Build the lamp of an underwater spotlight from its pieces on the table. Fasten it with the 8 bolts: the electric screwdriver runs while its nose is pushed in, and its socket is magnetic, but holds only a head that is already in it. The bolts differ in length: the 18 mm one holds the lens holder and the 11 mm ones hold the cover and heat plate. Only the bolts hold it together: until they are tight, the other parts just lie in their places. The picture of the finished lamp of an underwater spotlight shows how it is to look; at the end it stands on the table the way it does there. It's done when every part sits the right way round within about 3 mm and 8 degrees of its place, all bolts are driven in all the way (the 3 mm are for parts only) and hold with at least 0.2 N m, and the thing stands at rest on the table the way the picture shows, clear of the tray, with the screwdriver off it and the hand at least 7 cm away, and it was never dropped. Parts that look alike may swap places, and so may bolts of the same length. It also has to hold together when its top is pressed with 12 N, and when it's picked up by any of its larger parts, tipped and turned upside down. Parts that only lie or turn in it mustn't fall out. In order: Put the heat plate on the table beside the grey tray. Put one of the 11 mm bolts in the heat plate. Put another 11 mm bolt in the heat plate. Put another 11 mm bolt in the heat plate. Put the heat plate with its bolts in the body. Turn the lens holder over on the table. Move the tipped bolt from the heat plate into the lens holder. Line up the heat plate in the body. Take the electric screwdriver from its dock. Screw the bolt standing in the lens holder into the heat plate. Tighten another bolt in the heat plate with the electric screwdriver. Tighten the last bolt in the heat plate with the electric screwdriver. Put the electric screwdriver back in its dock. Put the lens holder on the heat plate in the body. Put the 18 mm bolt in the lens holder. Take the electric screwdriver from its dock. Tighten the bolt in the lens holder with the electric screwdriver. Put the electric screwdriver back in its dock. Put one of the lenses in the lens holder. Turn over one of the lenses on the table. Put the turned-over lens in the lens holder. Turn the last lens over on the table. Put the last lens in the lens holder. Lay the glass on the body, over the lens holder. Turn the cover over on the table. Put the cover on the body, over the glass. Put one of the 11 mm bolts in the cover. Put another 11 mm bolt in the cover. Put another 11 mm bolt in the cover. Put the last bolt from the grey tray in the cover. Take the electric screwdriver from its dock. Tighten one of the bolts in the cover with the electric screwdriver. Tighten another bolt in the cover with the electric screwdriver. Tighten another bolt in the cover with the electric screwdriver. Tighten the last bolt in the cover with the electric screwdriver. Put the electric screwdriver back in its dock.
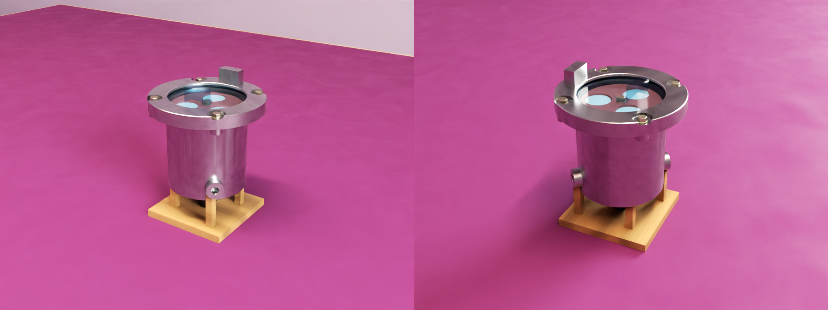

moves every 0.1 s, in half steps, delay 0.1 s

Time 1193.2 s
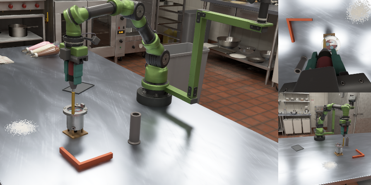C522 R446610546499600500424499565036e494554608

R500460500
R499472503
hold
hold
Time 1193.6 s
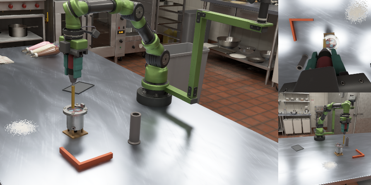C522 R446604546499600500424499564036e493554607

R500498500
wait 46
R502498506
R501500521
R500500538
R500502555
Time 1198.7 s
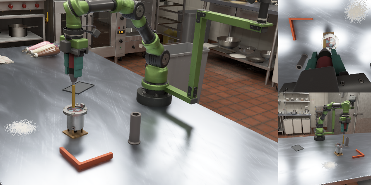C522 R446604549499600499424499564036e495551611

R502504565
R502504565
R502506556
R503512534
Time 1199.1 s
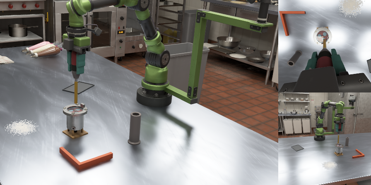C522 R446605562499600499424500564036e500543621

R503514515
R500512504
R498508501
R500508500
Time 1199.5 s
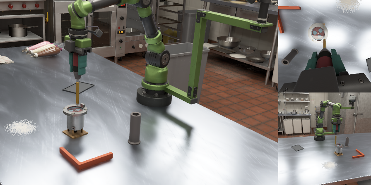C522 R447608565499600499423500564036e501543622

R500510500
R502510499
R500514500
R501514502
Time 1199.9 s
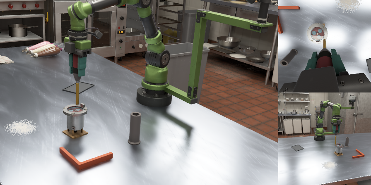C522 R447609566499600500424499564036e500543622

R501512502
hold
hold
hold
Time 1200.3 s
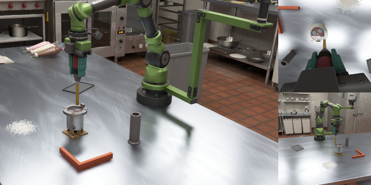C522 R447610566499600499423499564036e501543622

hold
hold
hold
hold
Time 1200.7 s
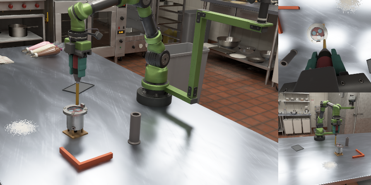C522 R447610566499600499423499564036e501543622

R502512499
hold
R502514499
R502516499
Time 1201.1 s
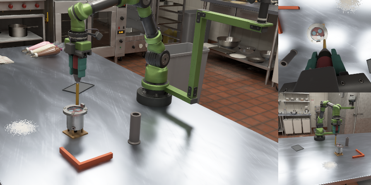C522 R447610566499600500423499564036e501543622

R502518499
R502520496
R502522496
R503524498
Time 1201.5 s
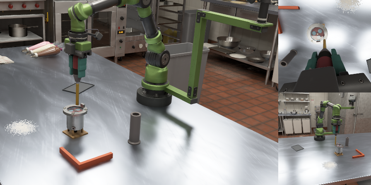C522 R447610566498600500423499564036e500543622

hold
hold
hold
R503524498
